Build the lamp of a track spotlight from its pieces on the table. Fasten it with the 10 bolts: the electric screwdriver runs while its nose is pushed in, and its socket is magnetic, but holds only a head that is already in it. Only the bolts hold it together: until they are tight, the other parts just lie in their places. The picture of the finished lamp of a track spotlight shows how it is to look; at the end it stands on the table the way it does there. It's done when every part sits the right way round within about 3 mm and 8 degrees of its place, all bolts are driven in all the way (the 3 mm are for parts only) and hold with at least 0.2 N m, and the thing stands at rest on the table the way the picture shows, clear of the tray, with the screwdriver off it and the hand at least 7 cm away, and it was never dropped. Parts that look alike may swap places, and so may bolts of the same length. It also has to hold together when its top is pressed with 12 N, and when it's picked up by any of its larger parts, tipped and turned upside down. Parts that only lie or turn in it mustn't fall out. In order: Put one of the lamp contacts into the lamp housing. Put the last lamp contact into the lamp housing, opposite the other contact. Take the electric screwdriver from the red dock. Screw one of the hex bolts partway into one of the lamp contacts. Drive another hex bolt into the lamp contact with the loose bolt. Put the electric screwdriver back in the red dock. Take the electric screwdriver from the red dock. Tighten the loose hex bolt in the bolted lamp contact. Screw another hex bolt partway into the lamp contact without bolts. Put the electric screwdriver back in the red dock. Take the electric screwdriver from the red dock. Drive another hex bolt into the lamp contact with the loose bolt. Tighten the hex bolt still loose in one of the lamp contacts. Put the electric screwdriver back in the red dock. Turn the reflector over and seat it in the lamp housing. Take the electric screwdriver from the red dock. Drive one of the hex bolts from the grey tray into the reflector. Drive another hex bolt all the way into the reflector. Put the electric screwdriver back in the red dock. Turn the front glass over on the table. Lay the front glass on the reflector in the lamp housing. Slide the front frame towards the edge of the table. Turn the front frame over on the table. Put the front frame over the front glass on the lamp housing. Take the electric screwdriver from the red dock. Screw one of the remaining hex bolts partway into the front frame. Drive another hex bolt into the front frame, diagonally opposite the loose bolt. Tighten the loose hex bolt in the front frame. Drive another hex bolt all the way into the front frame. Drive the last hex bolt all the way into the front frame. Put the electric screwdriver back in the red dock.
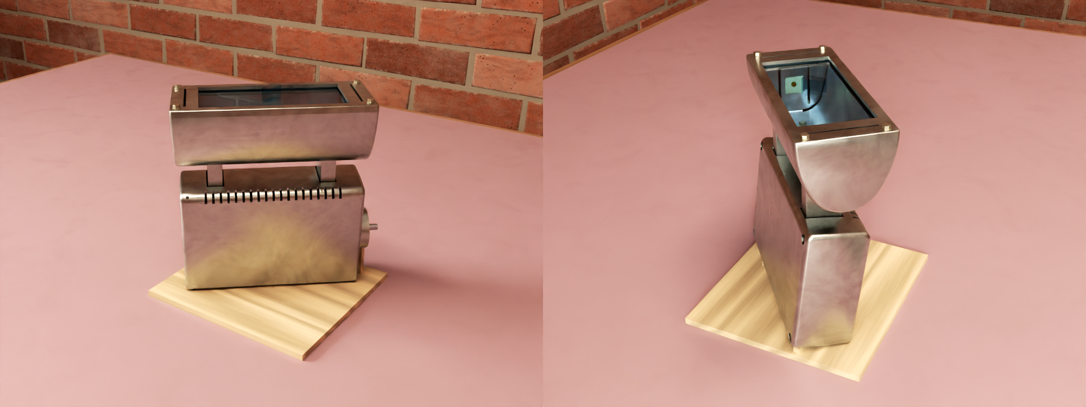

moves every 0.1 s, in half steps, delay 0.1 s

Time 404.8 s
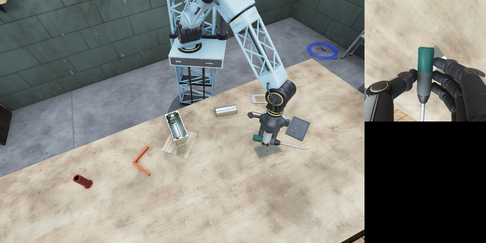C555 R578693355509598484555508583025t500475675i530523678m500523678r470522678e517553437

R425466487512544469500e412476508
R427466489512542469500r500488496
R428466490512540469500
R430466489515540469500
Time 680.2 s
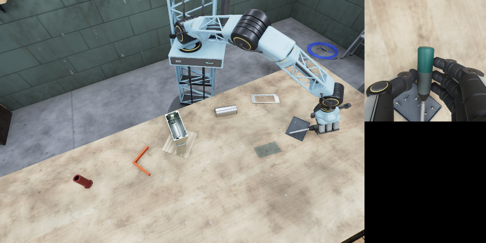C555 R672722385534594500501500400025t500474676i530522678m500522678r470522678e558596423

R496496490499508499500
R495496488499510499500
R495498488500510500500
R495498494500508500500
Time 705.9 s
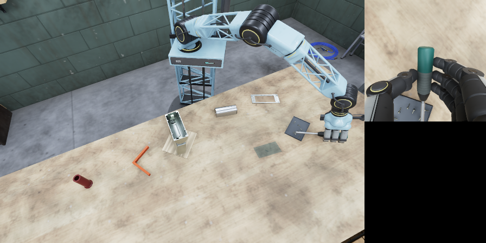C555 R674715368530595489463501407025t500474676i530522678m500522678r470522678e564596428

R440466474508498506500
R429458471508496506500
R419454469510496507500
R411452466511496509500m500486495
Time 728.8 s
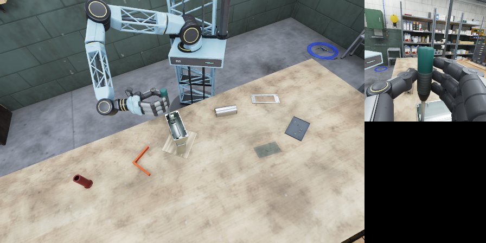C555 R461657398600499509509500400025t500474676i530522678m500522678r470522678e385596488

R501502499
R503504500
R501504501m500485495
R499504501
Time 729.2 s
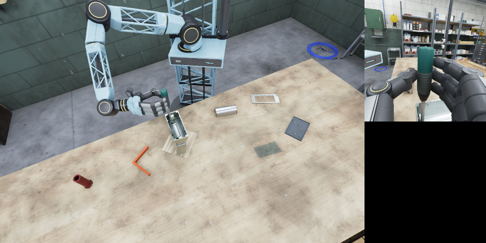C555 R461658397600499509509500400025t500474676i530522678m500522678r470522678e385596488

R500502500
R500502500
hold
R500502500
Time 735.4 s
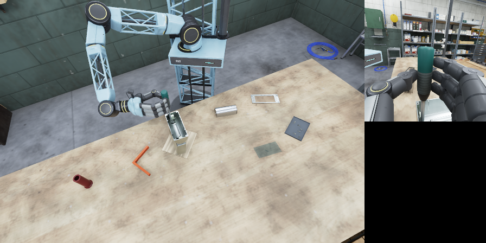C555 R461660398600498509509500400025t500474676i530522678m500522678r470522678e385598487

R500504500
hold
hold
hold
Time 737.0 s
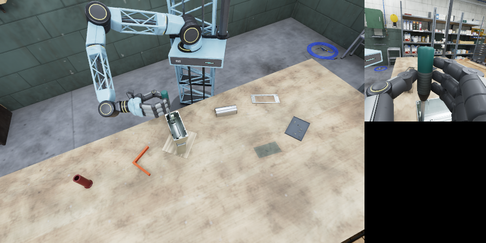C555 R461661398600498509509500400025t500474676i530522678m500522678r470522678e384598487

hold
Ri500486495
R500504500
hold
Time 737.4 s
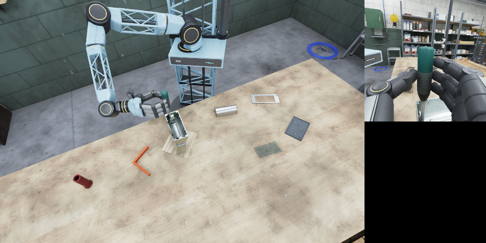C555 R461661398600498509509500400025t500474676i530522678m500522678r470522678e384598487

hold
hold
hold
R500504500t500522492m500483494r500485495
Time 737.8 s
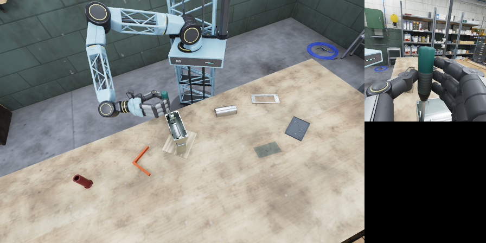C555 R461661398600498510510500400025t500475675i530524679m500523679r470524678e385598487

hold
Rr500486495
R500504500t500523491m500484494
hold
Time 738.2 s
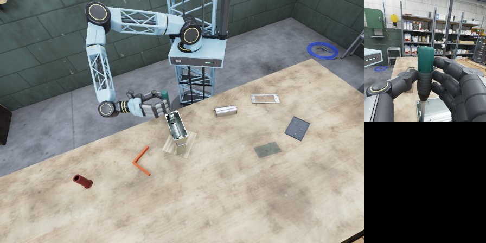C555 R461661398600498509509500400025t500474675i530523678m500523679r470523678e384598487

hold
hold
Re525462474
hold
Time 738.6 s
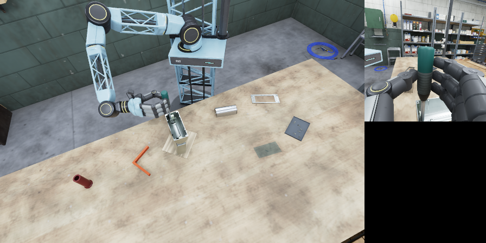C555 R461661398600498509509500400025t500474675i530523678m500522679r470523678e386595485

hold
hold
hold
hold
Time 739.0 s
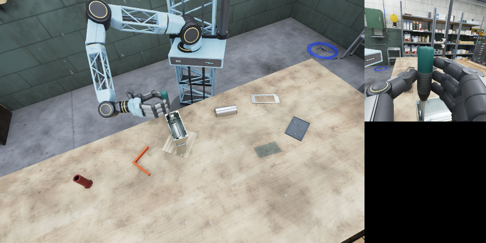C555 R461661398600498509509500400025t500474675i530523678m500522678r470523678e388593484

hold
hold
hold
hold
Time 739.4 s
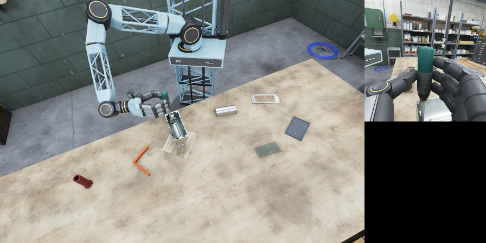C555 R461661398600498509509500400025t500474675i530523678m500522678r470523678e388593484

R500500500
R500496500
R500492500
R500484500
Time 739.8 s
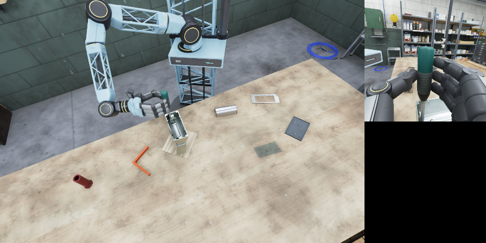C555 R461660398600499509509500400025t500474675i530523678m500522678r470523678e388593484

R501472501
R504462502
R517466503
R529474508
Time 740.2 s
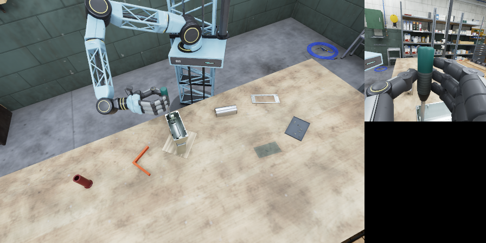C555 R462654398600499509509500400025t500474676i530523678m500522678r470522678e390588486

R534486510r500487496
R527496508
R514500503501500499500
hold
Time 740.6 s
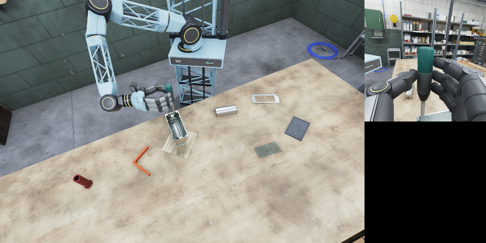C555 R468652399600499509509500400025t500474676i530523678m500522678r470523678e391585487

hold
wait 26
R500500503
R500504503
R499506501
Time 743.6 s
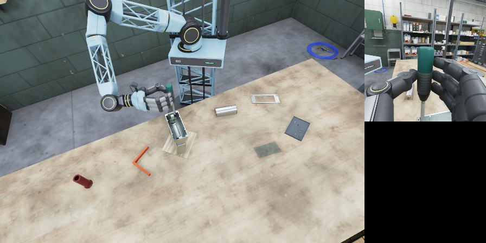C555 R468652400600498509509500400025t500474676i530523678m500522678r470523678e390586487

R500508500
R500510500
R500510500
R500510500
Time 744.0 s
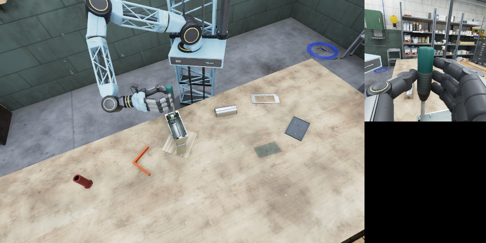C555 R468655400600498509509501400025t500474676i530523678m500522678r470523678e390587486

R500510500
R500508500
R497508500
R497508500
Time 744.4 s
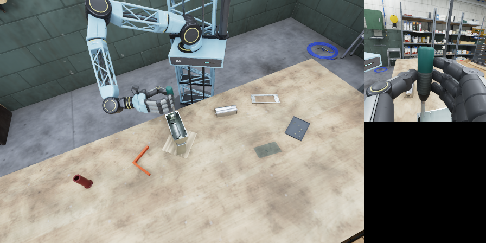C555 R467657400600498509509501400025t500474676i530523678m500522678r470523678e389589485

R499508499
R500506500
R500504500
R499504501
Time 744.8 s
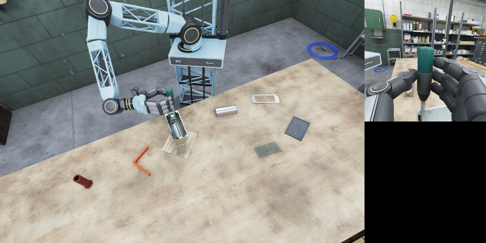C555 R467658399600498509509501400025t500474676i530523678m500522678r470523678e389590485

R500504500
R501504501
R501504501
R500504500
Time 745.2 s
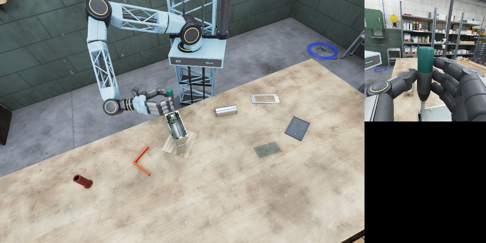C555 R467659400600498509509500400025t500474676i530523678m500522678r470523678e389590485

R500498500
hold
hold
hold
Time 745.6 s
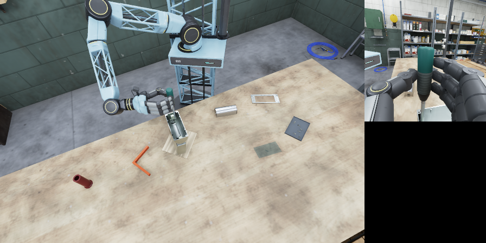C555 R467659400600498509509500400025t500474676i530523678m500522678r470523678e389590485

hold
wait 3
R501500499
R501502499
R501506499
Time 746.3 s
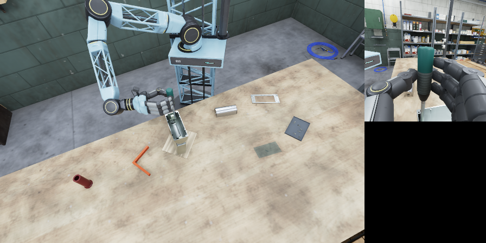C555 R467659399600498509509500400025t500474676i530523678m500522678r470522678e389590485

R500508500
R499508499
hold
R500506500
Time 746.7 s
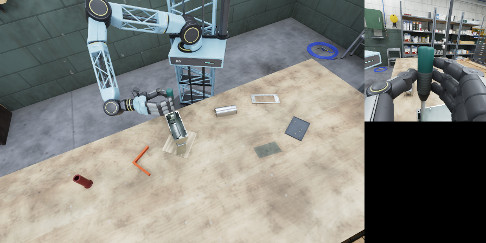C555 R467660399600498509509500400025t500474676i530523678m500522678r470523678e389591484

hold
hold
hold
hold
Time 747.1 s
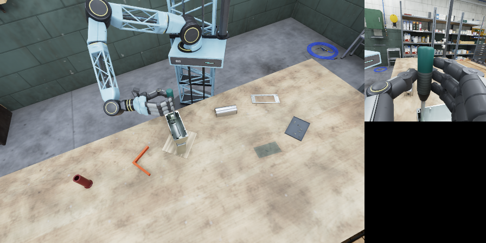C555 R467660399600498509509500400025t500474676i530523678m500522678r470523678e388591484

hold
R500504500
hold
Rm500484494
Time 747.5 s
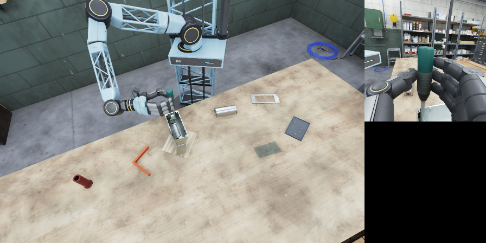C555 R467661399600498509509500400025t500474676i530523678m500522678r470523678e388591484

hold
R500504500
hold
hold
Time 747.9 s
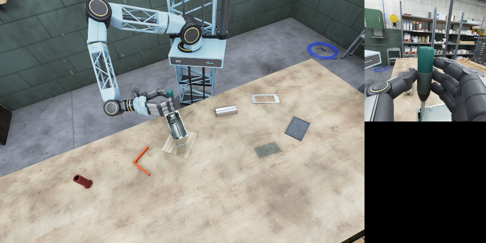C555 R467661399600498509509500400025t500474676i530523678m500522678r470522678e388592484

hold
R501504501
hold
R500504500
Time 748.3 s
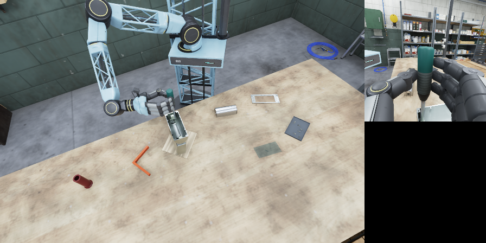C555 R467661399600498509509500400025t500474676i530523678m500522678r470523678e388592484

hold
hold
R501504499
R501506499t500522492i500484494m500482493
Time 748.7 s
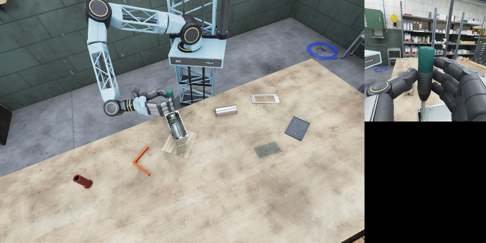C555 R467661399600498509509501400025t500474675i530523678m500523678r470523678e388592484

Ri500485495m500483494
hold
Ri500486495m500484494
hold
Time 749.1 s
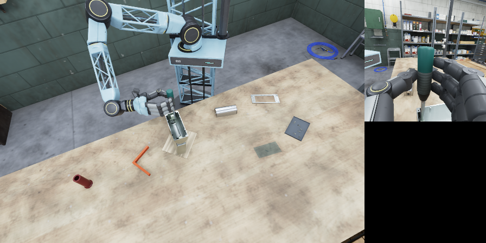C555 R467661399600498509509500400025t500474676i530523678m500522678r470522678e388592484

hold
hold
hold
hold
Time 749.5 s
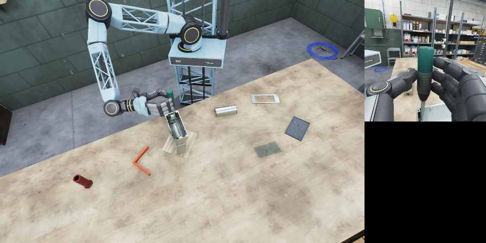C555 R467661399600498509509500400025t500474676i530523678m500522678r470522678e388592484

hold
hold
hold
hold
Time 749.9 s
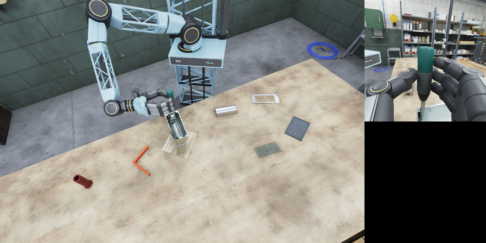C555 R467661399600498509509500400025t500474676i530523678m500522678r470522678e388592484

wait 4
Re504496496
hold
hold
hold
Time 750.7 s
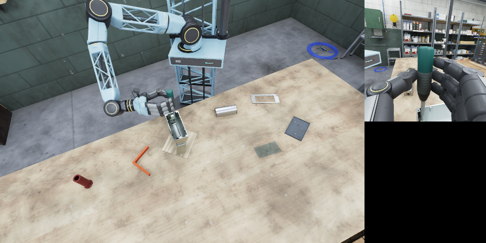C555 R467661399600498509509500400025t500474676i530523678m500522678r470522678e389591484

hold
hold
hold
hold
Rt500524491
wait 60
R500502500
R500498500
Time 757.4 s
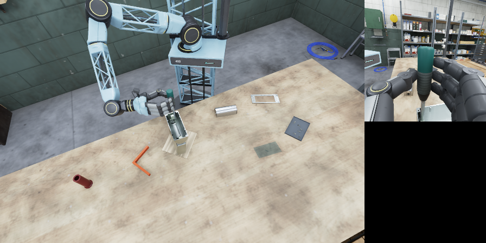C555 R467661399600498509509500400025t500474676i530523678m500522678r470522678e389591484

R501492501
R503486500
R504474502
R503460503
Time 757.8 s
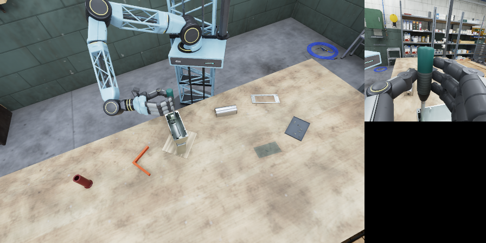C555 R467659399600498509509501400025t500474676i530522678m500522678r470522678e390589484

R501454501i500487496
R497448497499502499500
R495442494
R490436490500504500500
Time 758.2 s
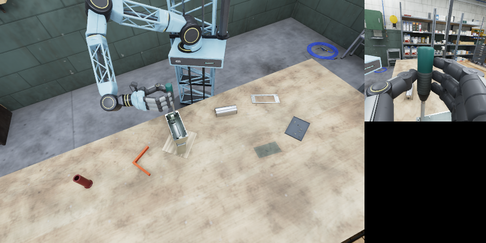C555 R467648399600498508508500400025t500474676i530522678m500522678r470522678e392582488

R485434481500508500500
R476432471501512499500
R466434463500516497500
R458438455499520499500
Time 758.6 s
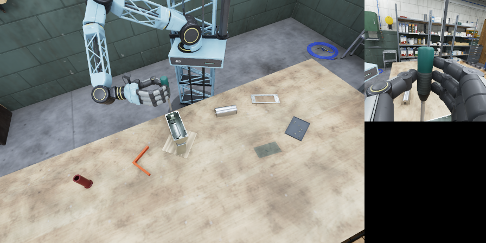C555 R463634394600499501501501400025t500474676i530522678m500522678r470522678e396574492

R450440446500522500500
R443444441501524499500
R437450441500526497500
R431456441499528499500
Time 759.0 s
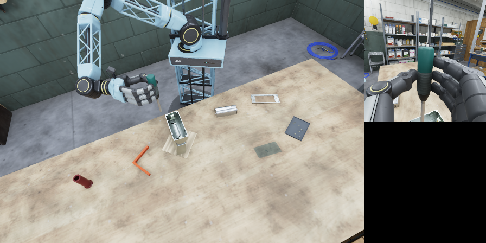C555 R452622382599499485485501401025t500474676i530522678m500522678r470522678e398571495

R430462440499530499500
R426470438500530500500
R421476439500530500500
R420484441500530497500
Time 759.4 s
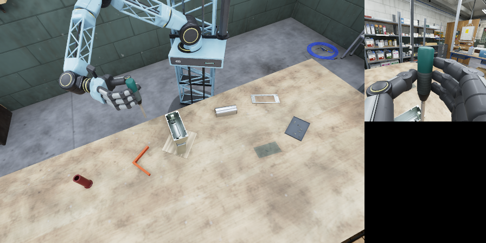C555 R435614368594499465465500406025t500474676i530522678m500522678r470522678e398570495

R420492443500530497500
R418500445500530500500
R420506446500530500500
R418516448500530500500
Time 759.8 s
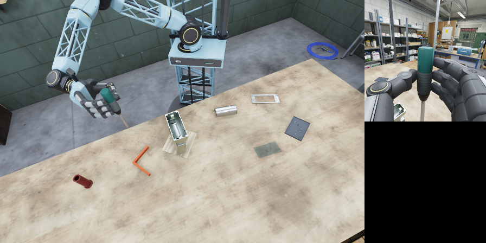C555 R418612355584498446446500416025t500474676i530522678m500522678r470522678e395574494

R415522450500530500500
R414528455500530500500
R415534456500530500500
R415540459500528500500
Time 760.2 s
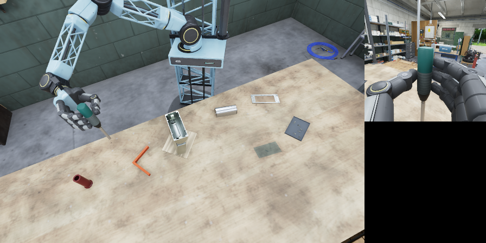C555 R399617344572498430430500428025t500474676i530522678m500522678r470522678e392580492

R416546463500528500500
R418548465500526500500
R420552467500526500500
R419556469500526500500
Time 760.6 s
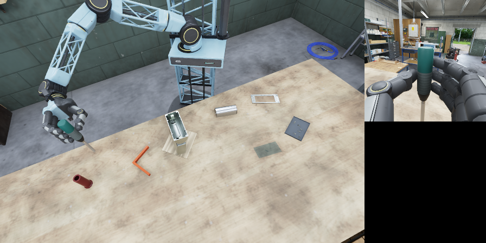C555 R381626336558498418418500442025t500474676i530522678m500522678r470522678e388589490

R420558473500526500500
R423562476500524500500
R426566476500522500500
R429570476500522500500
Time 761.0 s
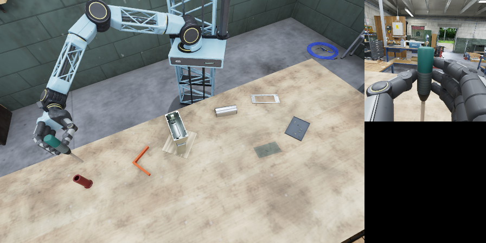C555 R363639330543497410410500457025t500474676i530522678m500522678r470522678e384600487

R430572478500522500500
R438570481500518500500
R448568485501516501500
R459564489503514500500
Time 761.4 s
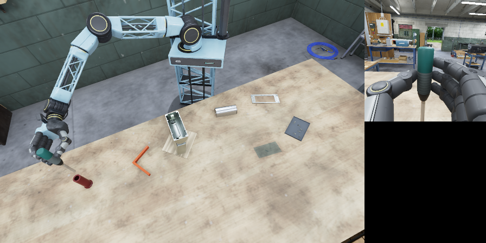C555 R348654325531497405405500469025t500474676i530522678m500522678r470522678e381613484

R471556492500510500500
R482544495500508500500
R490534498
R496520501
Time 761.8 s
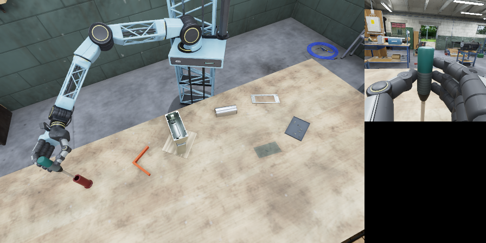C555 R342665324524498403403500476025t500474676i530522678m500522678r470522678e380621482

R500516500
Rm500485495
hold
hold
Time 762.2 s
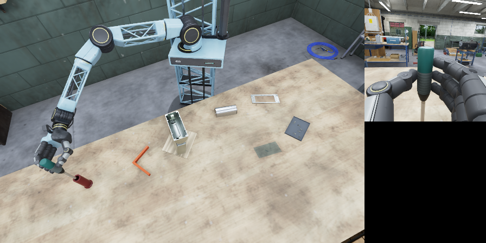C555 R342667324524498403403500476025t500474676i530522678m500522678r470522678e380622482

hold
hold
Rt500524490
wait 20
R500500500
R500504503r500486495
R500510503
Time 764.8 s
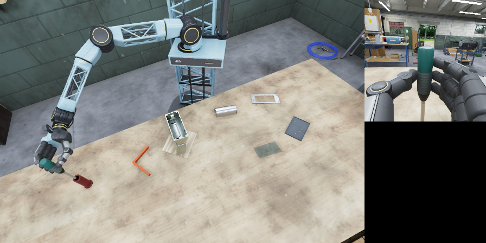C555 R342668324524498403403500476025t500474676i530522678m500522678r470522678e379622482

R498518504
R498530504
R500544503
R501556501
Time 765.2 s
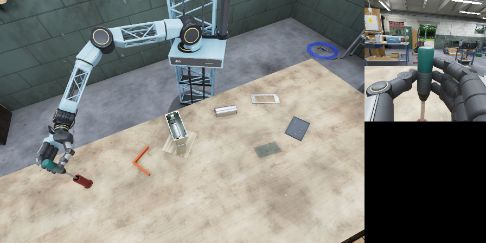C555 R341673325524498403403500476025t500474676i530522678m500522678r470522678e379627482

R501566501
R500570500e500546486
R500564500
R501552499
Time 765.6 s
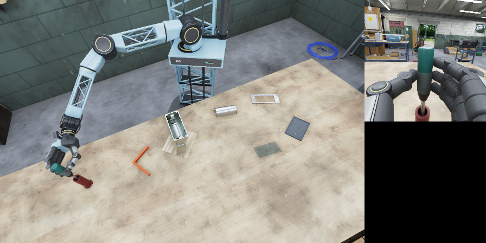C555 R341687325524498403403500476025t500474676i530522678m500522678r470522678e379636479

R501538501
R499518501
hold
hold
